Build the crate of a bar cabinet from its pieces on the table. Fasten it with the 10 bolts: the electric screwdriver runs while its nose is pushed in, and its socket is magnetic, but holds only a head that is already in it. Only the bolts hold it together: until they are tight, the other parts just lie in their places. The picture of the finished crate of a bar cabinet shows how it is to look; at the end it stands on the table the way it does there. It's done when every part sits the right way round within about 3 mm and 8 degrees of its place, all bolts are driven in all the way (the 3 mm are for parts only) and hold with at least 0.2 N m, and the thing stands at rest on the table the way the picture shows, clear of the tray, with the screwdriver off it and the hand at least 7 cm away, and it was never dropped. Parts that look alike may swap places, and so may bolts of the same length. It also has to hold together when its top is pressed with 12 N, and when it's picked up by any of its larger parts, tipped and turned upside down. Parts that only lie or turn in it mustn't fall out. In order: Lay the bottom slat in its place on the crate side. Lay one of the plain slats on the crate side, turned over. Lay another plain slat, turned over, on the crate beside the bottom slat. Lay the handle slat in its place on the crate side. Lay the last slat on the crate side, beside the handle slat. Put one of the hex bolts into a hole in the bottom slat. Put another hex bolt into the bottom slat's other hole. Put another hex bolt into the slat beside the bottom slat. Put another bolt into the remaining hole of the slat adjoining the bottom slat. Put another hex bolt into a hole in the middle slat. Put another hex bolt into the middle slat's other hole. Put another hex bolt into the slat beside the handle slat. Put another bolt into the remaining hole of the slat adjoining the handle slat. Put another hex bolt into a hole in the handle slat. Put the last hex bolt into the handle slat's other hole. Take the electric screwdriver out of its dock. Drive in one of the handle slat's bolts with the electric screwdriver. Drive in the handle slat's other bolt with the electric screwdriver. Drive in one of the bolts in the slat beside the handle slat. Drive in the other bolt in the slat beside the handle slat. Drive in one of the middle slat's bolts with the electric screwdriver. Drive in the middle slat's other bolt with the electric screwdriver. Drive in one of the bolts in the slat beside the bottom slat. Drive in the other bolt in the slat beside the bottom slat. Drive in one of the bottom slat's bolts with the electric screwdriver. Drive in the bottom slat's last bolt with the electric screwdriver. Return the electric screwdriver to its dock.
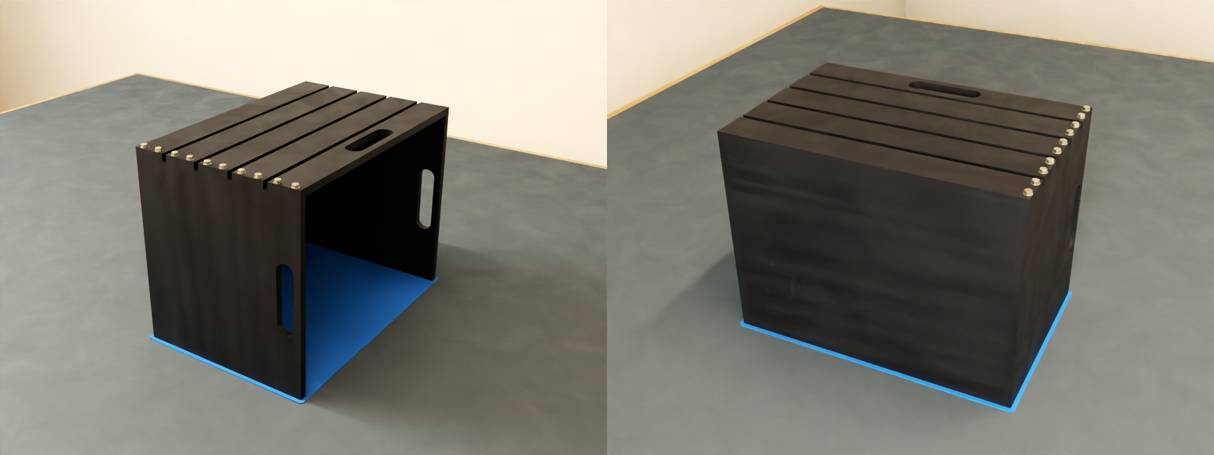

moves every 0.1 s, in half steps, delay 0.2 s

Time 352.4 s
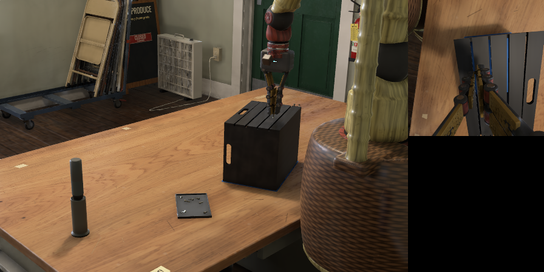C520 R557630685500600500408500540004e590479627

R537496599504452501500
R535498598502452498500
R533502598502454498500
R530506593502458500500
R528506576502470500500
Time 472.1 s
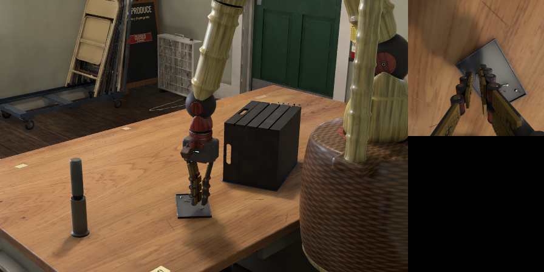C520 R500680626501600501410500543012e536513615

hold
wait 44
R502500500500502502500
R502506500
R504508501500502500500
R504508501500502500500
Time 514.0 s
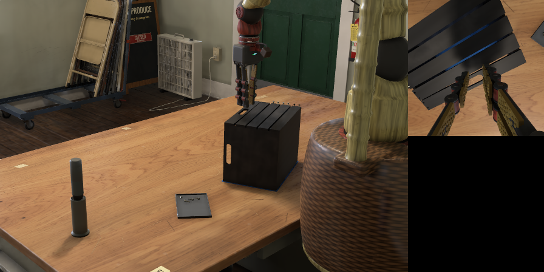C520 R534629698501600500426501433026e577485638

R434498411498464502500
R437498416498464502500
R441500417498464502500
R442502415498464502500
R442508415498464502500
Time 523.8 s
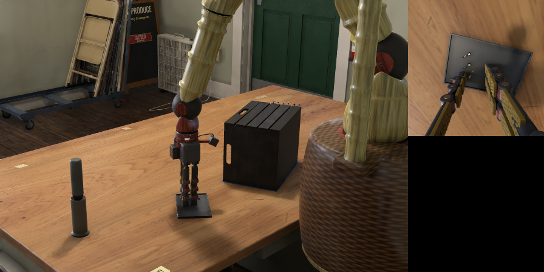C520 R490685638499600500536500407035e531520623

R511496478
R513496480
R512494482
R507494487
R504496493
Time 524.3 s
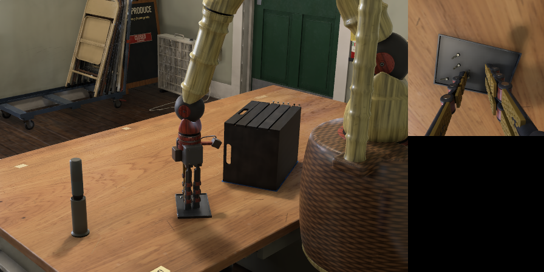C520 R492685633499600500536500407035e531519621

hold
hold
hold
hold
hold
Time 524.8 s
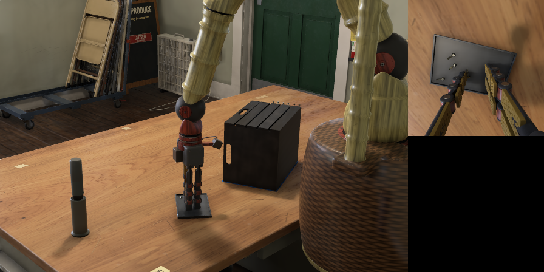C520 R493685632499600500536500407035e531519619

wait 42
R502488500
R504480501500498500477
R502476509500490498500
R500482516498480498500
R496486518498478500500
R499490512500482500500
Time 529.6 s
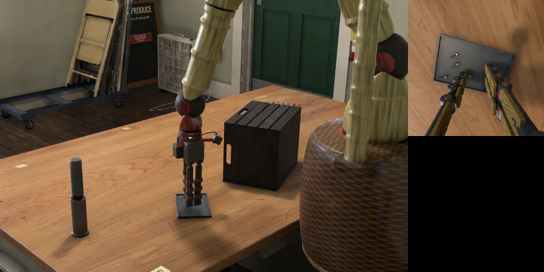C520 R493682633500600500540500408035e532516619

R501492506
hold
hold
R502496500
hold
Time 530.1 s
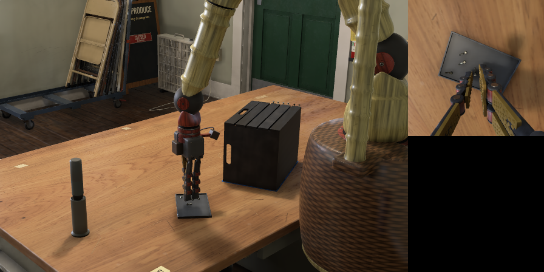C520 R492681635501600499550499413012e533516621

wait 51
R502500500
R502504500
R502506500
R502506500
R504508501
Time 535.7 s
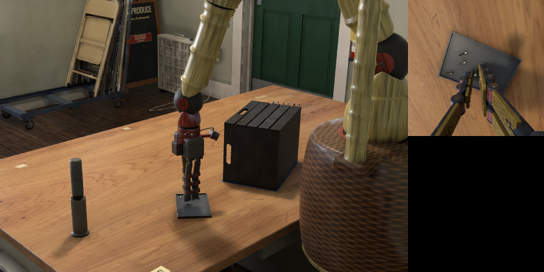C520 R492681636501600499549499413012e533516621

R504508501
R504508501500500502500
R504508501
R504508499
R502506498
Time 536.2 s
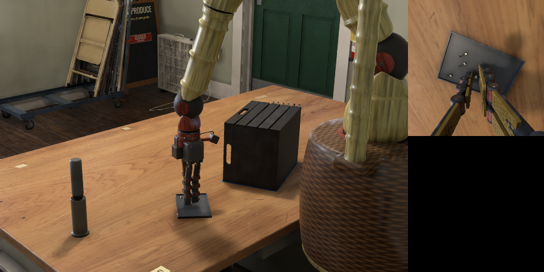C520 R492684636500600499549499413012e532518622

R502504498
R504500501
hold
hold
hold
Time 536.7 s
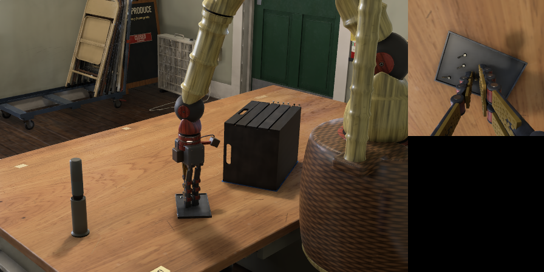C520 R492686636500600499549499413012e531520622

R502496498500500500488
hold
hold
hold
hold
hold
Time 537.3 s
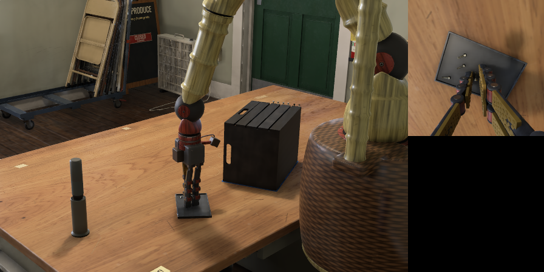C520 R492686636500600499549499413011e531520622

hold
hold
hold
hold
hold
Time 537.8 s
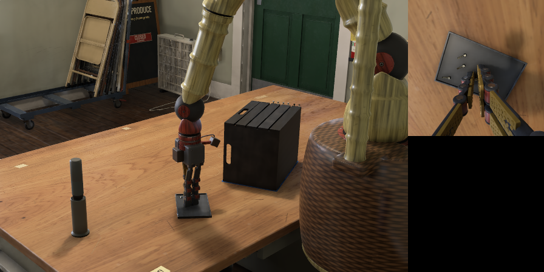C520 R492686636500600499549499413006e531520622

hold
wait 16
R502482498
R505464497
R512438503500518500500
R520420513500542500500
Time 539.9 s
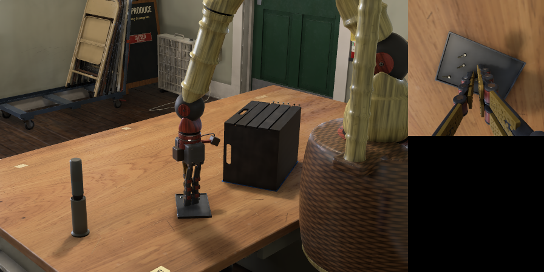C520 R492684636500600499549499413006e531519622

R522410519500560500500
R522412519498566498500
R518412521498568498500
R516412520500570498500
R518408521500570498500
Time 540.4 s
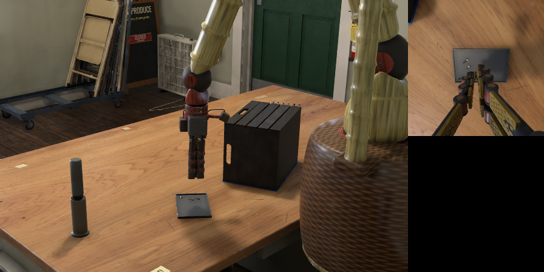C520 R497664639499600499507499400006e542503620

R522408519500570500500
R524408520498570500500
R526410522498570498500
R530422531498570498500
R538438540500570498500
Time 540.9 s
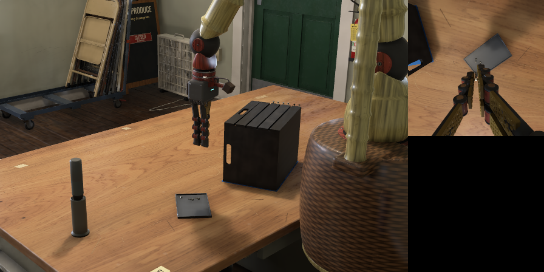C520 R502640644499600500446499416006e558488618

R552462551500570498500
R560480561500570498500
R565492564500570498500
R567496565500568498500
R570502563502568498500
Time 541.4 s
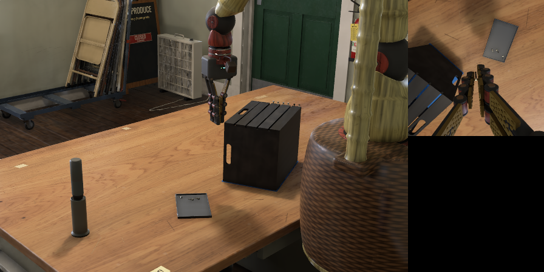C520 R514629657499600500406499465006e570480619

R572506562502570498500
R570510561502568498500
R564512560502562500500
R547516546502546498500
R527520527500526498500
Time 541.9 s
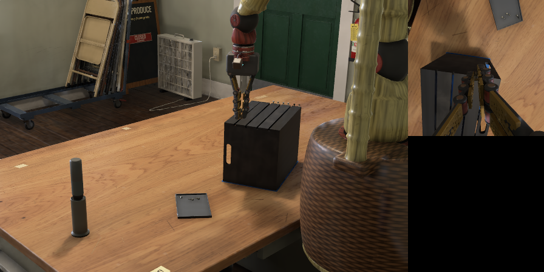C520 R532631673500600500404500526006e577480625

R512516511500510498500
R503506503
R502498500502500500500
R502496498
hold
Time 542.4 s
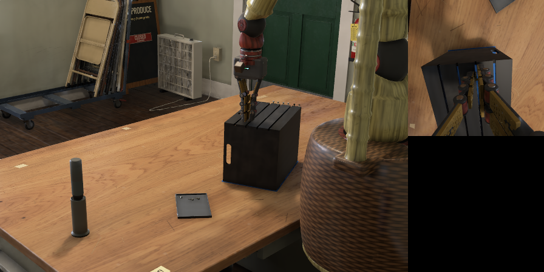C520 R536635679501600500409501543006e578482630

hold
hold
hold
hold
hold
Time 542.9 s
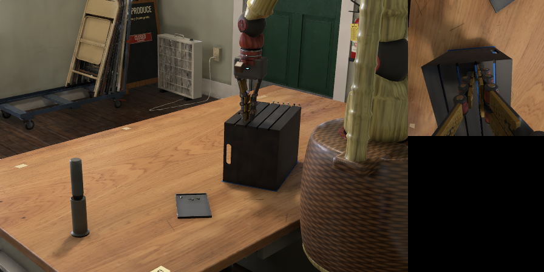C520 R536635679501600501409500543006e578482630

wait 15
R502500498
R502504498500496502500
R500508500
R500508500
R502504500500498500500
R502500500
